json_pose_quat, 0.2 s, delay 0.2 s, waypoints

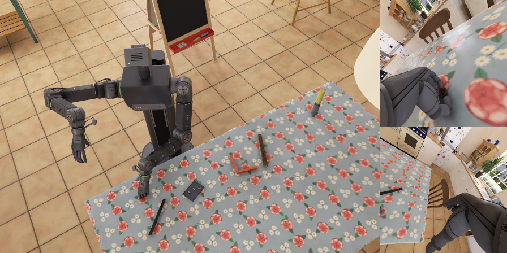R 504 -262 1196, 0 0 -100, 100 0 0, 81, tips 13 -10 103, 18 89 104, 3 89 105, -11 90 102, -24 88 86. L 522 -55 757, 4 -1 -100, -98 21 -4, 12, tips 14 -22 90, 14 -56 92, 5 -37 62, -8 -34 55, -18 -33 50. Base. Camera 1354 347 2513, -60 -6 -80, -1 100 -6
{"right": {"position": [0.504, -0.262, 1.196], "rotation": [0.001, -0.706, -0.708, 0.001], "gripper": 0.081, "thumb": [0.013, -0.010, 0.103], "index": [0.018, 0.089, 0.104], "middle": [0.003, 0.089, 0.105], "ring": [-0.011, 0.090, 0.102], "little": [-0.024, 0.088, 0.086]}, "left": {"position": [0.522, -0.055, 0.757], "rotation": [0.012, -0.628, 0.778, -0.016], "gripper": 0.012, "thumb": [0.014, -0.022, 0.090], "index": [0.014, -0.056, 0.092], "middle": [0.005, -0.037, 0.062], "ring": [-0.008, -0.034, 0.055], "little": [-0.018, -0.033, 0.050]}, "base": [0.000, 0.000, 0.000]}

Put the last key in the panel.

{"right": {"position": [0.505, -0.262, 1.196]}, "left": {"position": [0.522, -0.053, 0.753], "rotation": [0.012, -0.629, 0.777, -0.015], "gripper": 0.004, "thumb": [0.015, -0.026, 0.090], "index": [0.015, -0.049, 0.092], "little": [-0.018, -0.033, 0.049]}}
